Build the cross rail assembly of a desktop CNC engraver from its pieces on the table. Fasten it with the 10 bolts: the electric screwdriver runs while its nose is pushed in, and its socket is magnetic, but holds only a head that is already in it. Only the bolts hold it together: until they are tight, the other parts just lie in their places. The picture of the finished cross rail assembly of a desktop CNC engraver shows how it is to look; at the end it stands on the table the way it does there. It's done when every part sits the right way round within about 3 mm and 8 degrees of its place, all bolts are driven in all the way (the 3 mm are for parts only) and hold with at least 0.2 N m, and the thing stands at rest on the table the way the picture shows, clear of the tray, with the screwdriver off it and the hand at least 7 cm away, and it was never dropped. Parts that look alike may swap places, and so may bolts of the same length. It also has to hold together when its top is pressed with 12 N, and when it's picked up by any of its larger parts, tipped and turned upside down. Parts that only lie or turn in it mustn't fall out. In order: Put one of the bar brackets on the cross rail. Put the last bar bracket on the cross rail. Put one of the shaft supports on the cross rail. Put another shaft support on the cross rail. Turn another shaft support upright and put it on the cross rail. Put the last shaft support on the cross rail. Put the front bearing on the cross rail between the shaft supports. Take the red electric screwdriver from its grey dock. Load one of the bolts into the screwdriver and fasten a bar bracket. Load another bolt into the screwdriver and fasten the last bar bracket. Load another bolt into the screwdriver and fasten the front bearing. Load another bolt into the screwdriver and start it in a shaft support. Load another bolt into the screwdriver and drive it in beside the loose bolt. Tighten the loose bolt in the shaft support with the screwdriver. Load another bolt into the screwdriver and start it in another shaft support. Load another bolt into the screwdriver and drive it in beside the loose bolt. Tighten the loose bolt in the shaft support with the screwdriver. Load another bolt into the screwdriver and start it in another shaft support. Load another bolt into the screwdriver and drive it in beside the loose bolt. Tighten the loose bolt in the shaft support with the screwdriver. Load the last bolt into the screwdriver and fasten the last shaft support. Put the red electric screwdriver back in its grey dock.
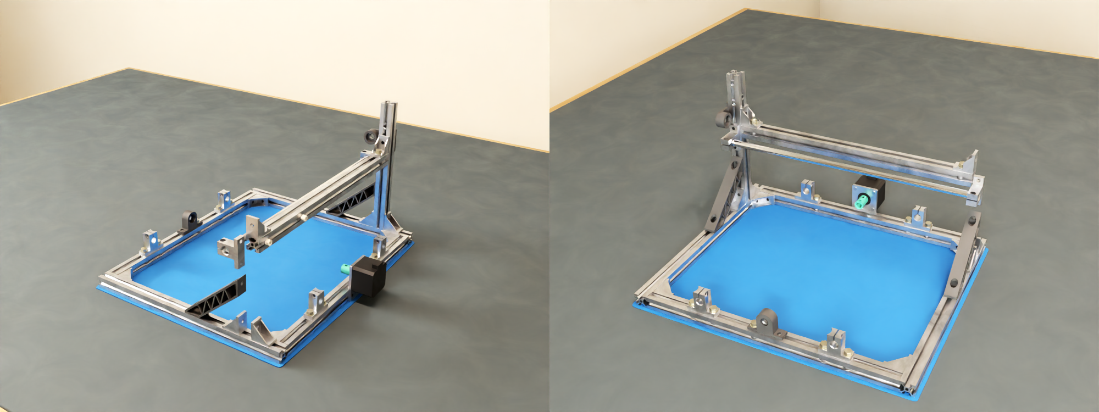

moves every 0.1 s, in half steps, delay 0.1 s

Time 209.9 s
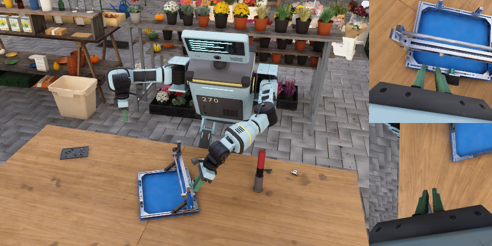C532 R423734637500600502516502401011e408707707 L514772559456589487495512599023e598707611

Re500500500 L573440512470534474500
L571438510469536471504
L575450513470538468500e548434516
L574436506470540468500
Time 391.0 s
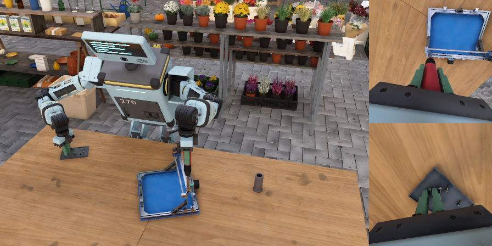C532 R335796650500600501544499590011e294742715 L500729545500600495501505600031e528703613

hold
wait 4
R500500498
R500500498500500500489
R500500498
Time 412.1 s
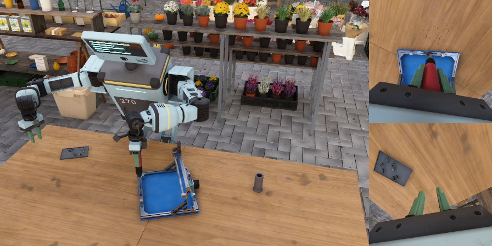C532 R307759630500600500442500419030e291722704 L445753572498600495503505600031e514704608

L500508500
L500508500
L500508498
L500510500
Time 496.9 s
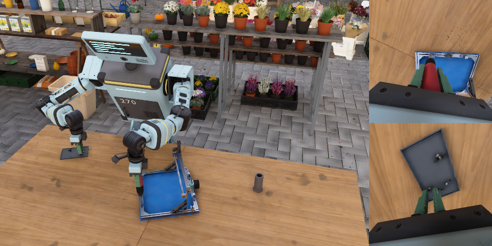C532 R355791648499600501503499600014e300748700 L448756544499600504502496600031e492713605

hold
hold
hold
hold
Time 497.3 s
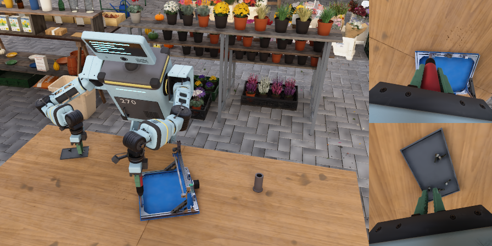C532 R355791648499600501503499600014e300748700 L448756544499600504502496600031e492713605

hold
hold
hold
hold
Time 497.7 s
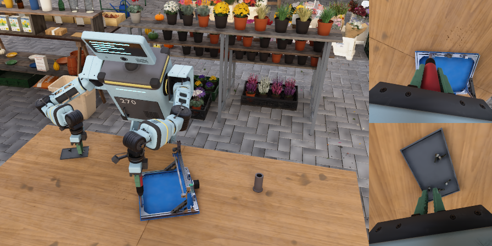C532 R355791648499600501503499600014e300748700 L448756544499600504502496600031e492713605

hold
hold
L498494500
L498476500502500502500
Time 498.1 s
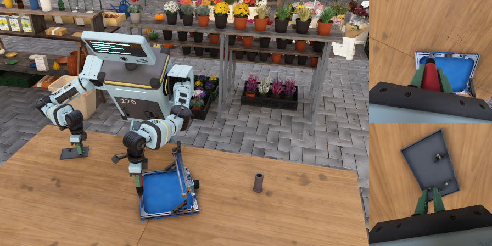C532 R355791648499600501503499600014e300748700 L448756544499600504502496600031e492713605

L498466498
L498458500
L497470514496500499500
L495482534492500498500
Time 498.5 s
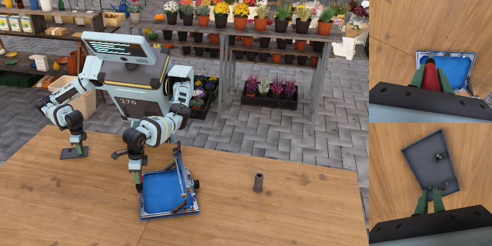C532 R355791648499600501503499600014e300748700 L448750544498600504502496600031e492710605

L495494544490500500500
L495500544488500500500
L496504530
L500506512
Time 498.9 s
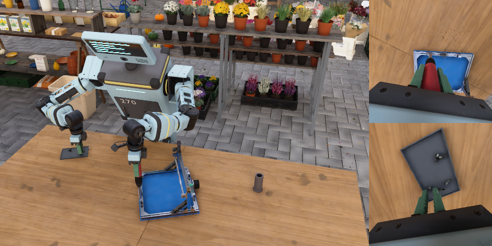C532 R355791648499600501503499600014e300748700 L446749553499600495502505600031e503713606

hold
L500500500
hold
hold
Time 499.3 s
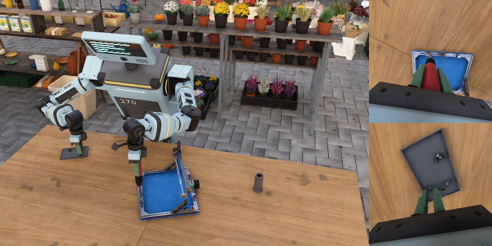C532 R355791648499600501503499600014e300748700 L446750553499600496502504600031e503714606

hold
L500500500
L502502498
L502506498
L502508498e506498501
L502510498
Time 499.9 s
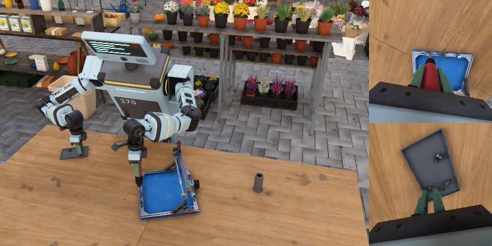C532 R355791648499600501503499600014e300748700 L447751553499600496502504600031e503714606

L502508500
L500508502
L500510502
L502510500
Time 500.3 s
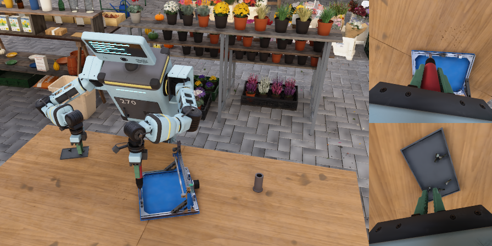C532 R355791648499600501503499600014e300748700 L447753553499600496502504600031e504715606

L502510500
L500498500
hold
hold
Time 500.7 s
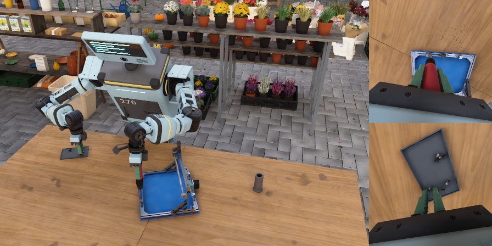C532 R355791648499600501503499600014e300748700 L447754553499600496502504600031e504715606

hold
hold
hold
hold
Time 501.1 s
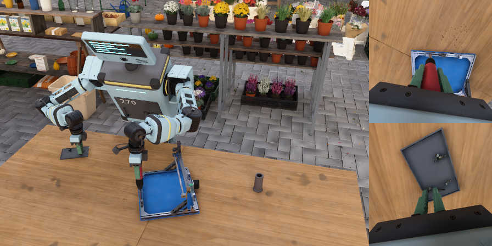C532 R355791648499600501503499600014e300748700 L447754553499600496502504600031e504715606

L500502500
L500508500
L498512502
L498516500
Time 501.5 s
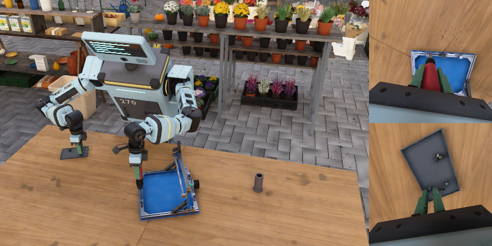C532 R355791648499600501503499600014e300748700 L447755553499600495502505600031e504715606

L500514500
hold
L500508500
L500502500
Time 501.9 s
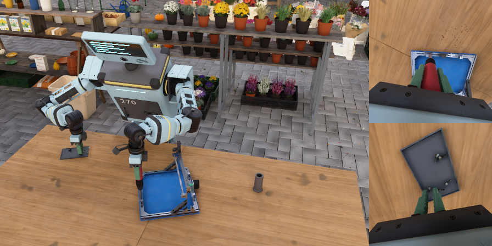C532 R355791648499600501503499600014e300748700 L447755553499600495502505600031e504716606

L498500500
hold
hold
hold
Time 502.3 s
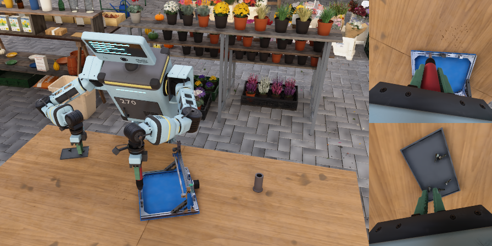C532 R355791648499600501503499600014e300748700 L447755553499600496502504600031e504716606

hold
L500502500
L500506500
L500510500
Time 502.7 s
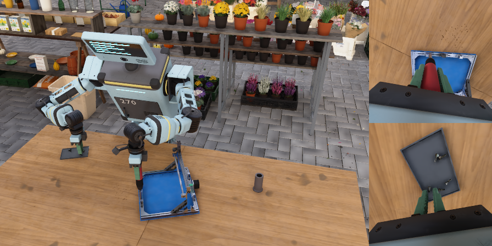C532 R355791648499600501503499600014e300748700 L447755553499600496502504600031e504716606

L500514500
L500516500
L500516500
hold
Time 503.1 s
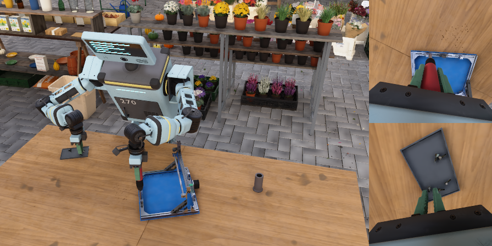C532 R355791648499600501503499600014e300748700 L447756553499600495502505600031e504716606

hold
hold
hold
hold
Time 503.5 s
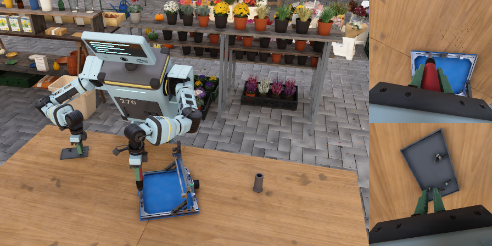C532 R355791648499600501503499600014e300748700 L447756553499600495502505600031e504717606

hold
hold
hold
hold
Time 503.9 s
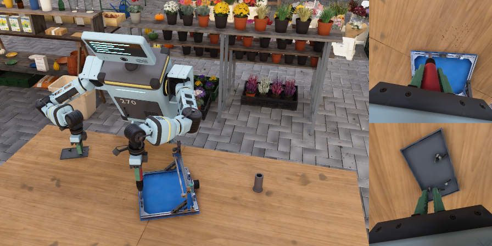C532 R355791648499600501503499600014e300748700 L447756553499600495502505600031e504717606

hold
hold
hold
hold
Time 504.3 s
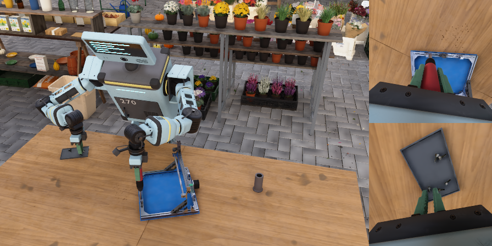C532 R355791648499600501503499600014e300748700 L447757553499600495502505600031e504717606

hold
hold
hold
hold
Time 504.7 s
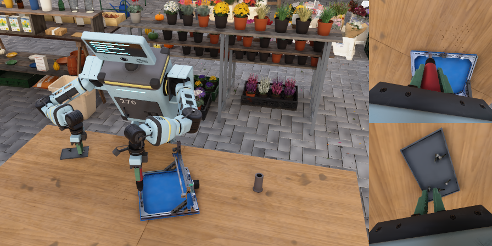C532 R355791648499600501503499600014e300748700 L447757553499600495501505600031e504717606

hold
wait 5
R500502498
R501506496500502498500
R501510496
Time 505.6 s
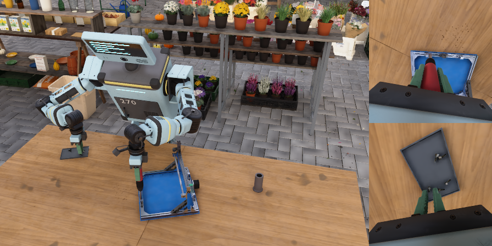C532 R355791648499600501503499600014e300748700 L447757553499600495502505600031e504717606

R498510498
R498508500
R500506500
R500508500
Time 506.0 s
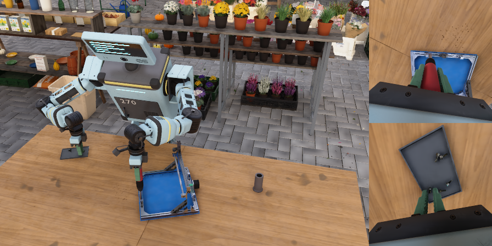C532 R355793647500600501504499600014e300749700 L447757553499600495502505600031e504717606

R500510500
hold
hold
hold
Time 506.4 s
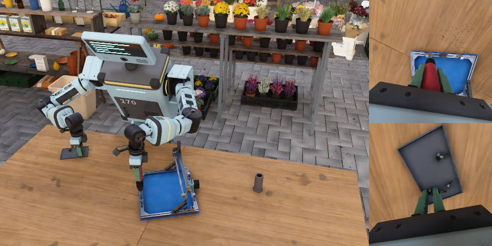C532 R355794647500600501504499600014e300749700 L447757553499600495502505600031e504717606

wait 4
R500502500500500500486
hold
hold
R500500498
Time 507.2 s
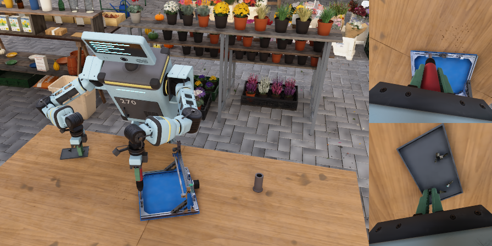C532 R355795648500600501504499600008e300749701 L447757553499600495502505600031e504717606

R498500500
R491500502
R483500505
R477500504
R479500504
